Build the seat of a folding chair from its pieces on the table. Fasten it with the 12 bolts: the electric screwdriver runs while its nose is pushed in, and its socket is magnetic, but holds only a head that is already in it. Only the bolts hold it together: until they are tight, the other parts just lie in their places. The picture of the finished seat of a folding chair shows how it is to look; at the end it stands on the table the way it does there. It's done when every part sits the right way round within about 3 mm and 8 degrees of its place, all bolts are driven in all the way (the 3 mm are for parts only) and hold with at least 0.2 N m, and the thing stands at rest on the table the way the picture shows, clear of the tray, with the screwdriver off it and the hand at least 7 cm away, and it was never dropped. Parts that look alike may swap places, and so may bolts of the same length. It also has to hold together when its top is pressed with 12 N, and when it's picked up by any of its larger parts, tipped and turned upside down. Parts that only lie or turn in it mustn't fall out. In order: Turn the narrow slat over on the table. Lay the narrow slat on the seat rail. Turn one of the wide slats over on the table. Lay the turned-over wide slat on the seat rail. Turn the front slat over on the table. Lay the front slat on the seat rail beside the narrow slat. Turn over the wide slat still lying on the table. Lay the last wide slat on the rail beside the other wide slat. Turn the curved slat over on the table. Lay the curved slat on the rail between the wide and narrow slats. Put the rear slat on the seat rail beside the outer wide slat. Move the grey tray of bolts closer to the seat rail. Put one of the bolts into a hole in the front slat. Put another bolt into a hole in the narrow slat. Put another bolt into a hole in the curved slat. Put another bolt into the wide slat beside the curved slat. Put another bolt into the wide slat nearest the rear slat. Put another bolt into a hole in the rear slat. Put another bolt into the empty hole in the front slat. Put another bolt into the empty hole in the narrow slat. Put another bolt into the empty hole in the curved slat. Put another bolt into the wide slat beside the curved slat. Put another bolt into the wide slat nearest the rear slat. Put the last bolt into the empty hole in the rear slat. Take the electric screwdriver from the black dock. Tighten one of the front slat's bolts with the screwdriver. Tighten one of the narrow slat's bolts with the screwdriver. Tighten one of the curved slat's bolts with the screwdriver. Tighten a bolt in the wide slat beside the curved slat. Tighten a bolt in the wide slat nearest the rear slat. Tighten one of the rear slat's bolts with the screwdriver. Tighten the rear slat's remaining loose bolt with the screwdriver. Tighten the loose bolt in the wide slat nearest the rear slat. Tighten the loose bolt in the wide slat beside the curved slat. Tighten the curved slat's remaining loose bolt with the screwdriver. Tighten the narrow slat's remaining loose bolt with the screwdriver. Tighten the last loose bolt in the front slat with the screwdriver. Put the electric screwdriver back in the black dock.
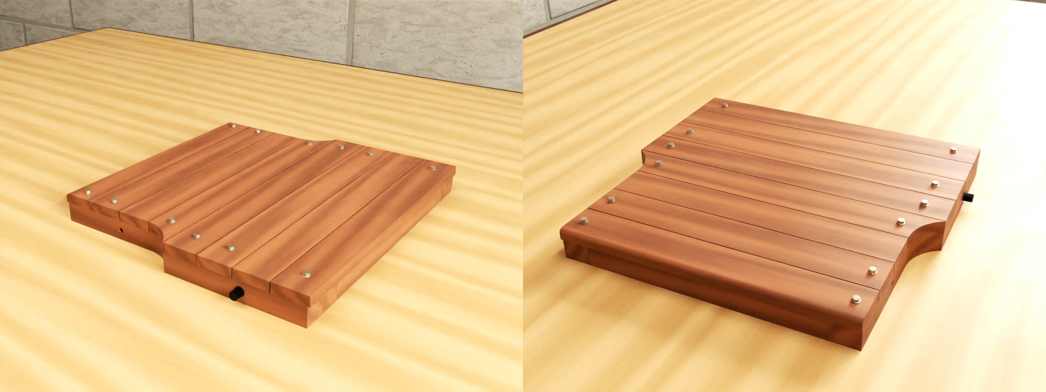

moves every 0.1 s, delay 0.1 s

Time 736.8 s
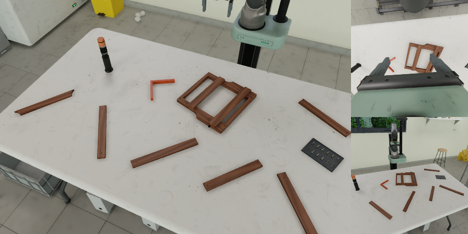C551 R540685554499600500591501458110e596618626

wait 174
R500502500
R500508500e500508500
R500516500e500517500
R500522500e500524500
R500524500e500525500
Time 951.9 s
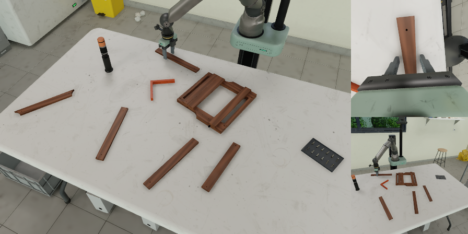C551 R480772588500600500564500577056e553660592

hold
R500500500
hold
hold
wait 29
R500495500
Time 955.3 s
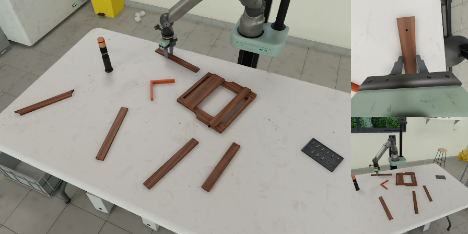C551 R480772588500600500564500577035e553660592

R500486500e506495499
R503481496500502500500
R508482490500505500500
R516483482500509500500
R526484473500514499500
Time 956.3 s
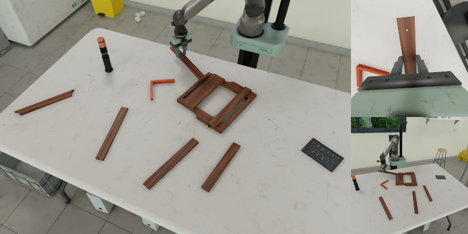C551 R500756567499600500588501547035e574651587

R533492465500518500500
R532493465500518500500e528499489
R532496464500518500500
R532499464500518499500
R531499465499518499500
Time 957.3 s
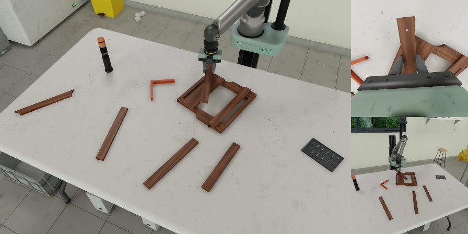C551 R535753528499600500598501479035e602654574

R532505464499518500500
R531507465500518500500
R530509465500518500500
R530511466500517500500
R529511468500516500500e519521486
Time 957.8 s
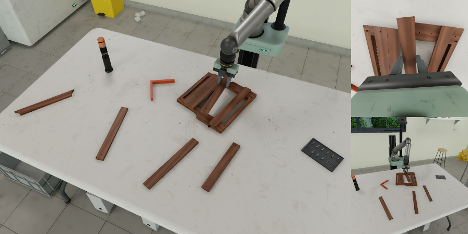C551 R552757508499600501585502447035e614663566

R522511476500513500500
R513512487499507500500
R504509495499502500500
hold
hold
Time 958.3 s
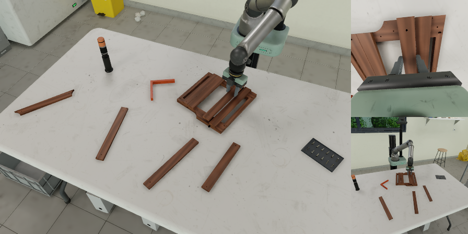C551 R561763500499600501575502434035e620670561

hold
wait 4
R500500500500501501500
hold
R500500500500500500500
hold
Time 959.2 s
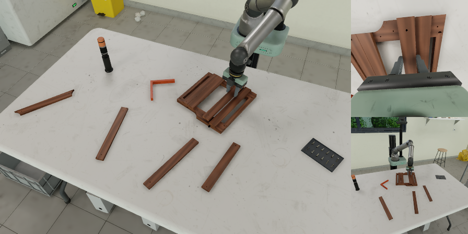C551 R561763500498600501575502434035e620671561

hold
hold
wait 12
R500500501
R500502501
R500503501
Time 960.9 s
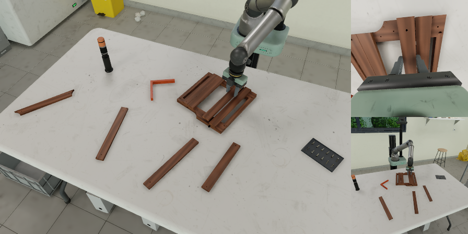C551 R560763500498600501575502434035e620671561

R500504501
R500503500
R500503500
R500502500
R500501500
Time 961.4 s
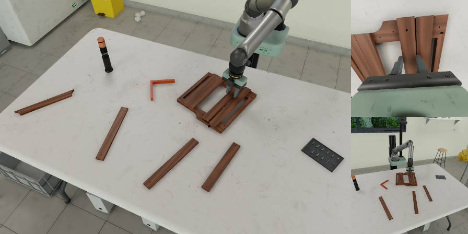C551 R560765500498600501575502434035e620671560

R501501499
R501500498
hold
R500500499
hold
hold
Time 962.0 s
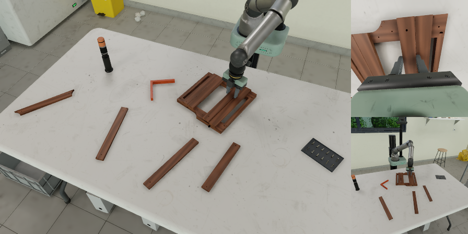C551 R561765500498600501575502434035e620672560

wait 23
R500500500500500499514
R500500500500500499509
R500500500
hold
hold
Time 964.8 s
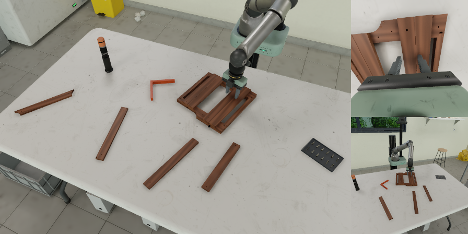C551 R561765500499600501575501434044e619672560

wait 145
R500498500
R500492500
R501487500500499500500
R502487500501495500500
R504490500502490499512
R506493501503485498500
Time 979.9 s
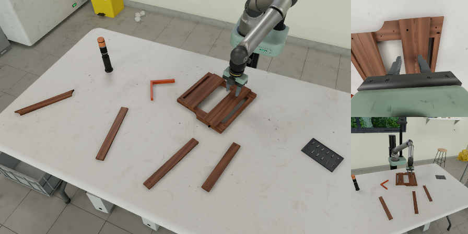C551 R561761500499600501576502435044e619670561

R507495501504482497500
R506496501504482497500
R505497501504482498500e499502498
R504497501504482499500
R503498500504482499500
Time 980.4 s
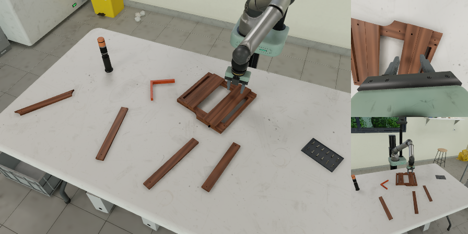C551 R564758500502600509593501464056e617669562

R500498501504482499500
R500498501505481499500
R499498501505482499500
R497498501504482500500
R496499500504482500500
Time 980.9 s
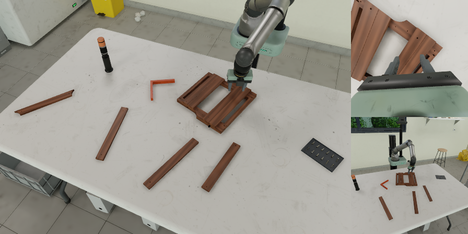C551 R565757500499598517600501499056e615670561

R495499499505482501500
R493499499505482501500e501507496
R493499497504481501500
R492499496504481502500
R491498495504482502500
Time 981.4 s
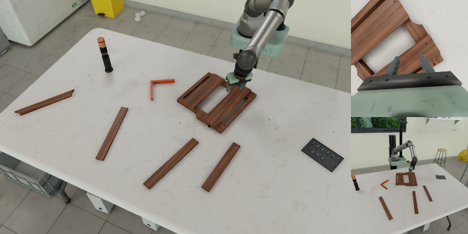C551 R563756500492597523595501530056e614672559

R490499494504482502500
R489500492504482503500
R489500491503482503500
R489500491503482503500
R488500489503482503500
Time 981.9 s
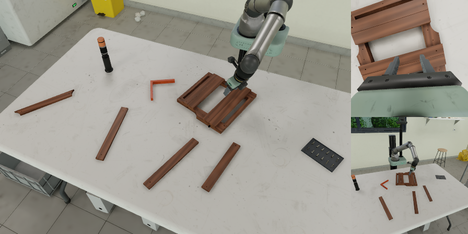C551 R558756497479594525579501561056e613675557

R489500487503482503500
R488501485503481504500
R488501484502481504500e501509495
R489500482502482504500
R491500481502482504500
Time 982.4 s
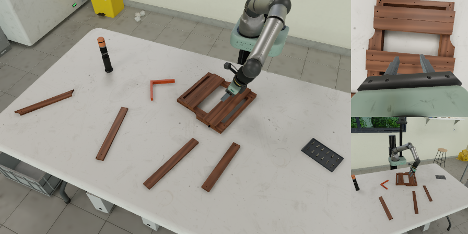C551 R551756490465591521552501585056e612679555

R491501479501482504500
R492501478501482505500
R493500477501481505500
R495501476500481504500
R495501475500482504500
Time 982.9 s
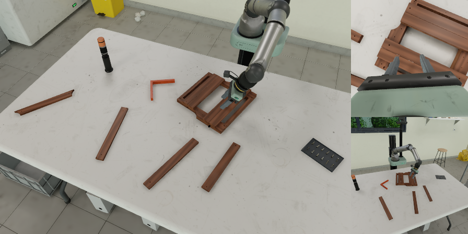C551 R546756477451587508516500599056e611683552

R495502473500482505500
R498502471499482505500
R500501471499481505500
R501500470499481504500
R503501469498482504500
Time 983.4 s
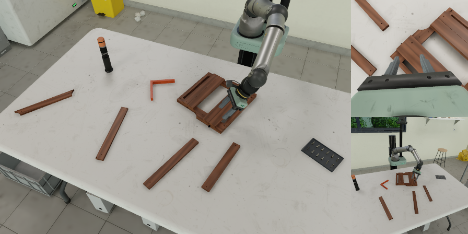C551 R545757462444582489481500598056e609687550

R504501468498482504500
R507501468498481504500
R508503468497481504500
R510504467497481504500
R512504468497482504500
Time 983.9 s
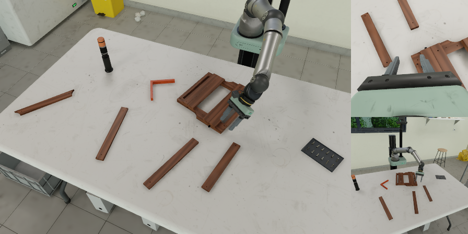C551 R548758445446578467448501585056e606692548

R514504469497482503500
R515504469497482503500
R513505472497483503500
R510509481497488502500
R504511491498494501500
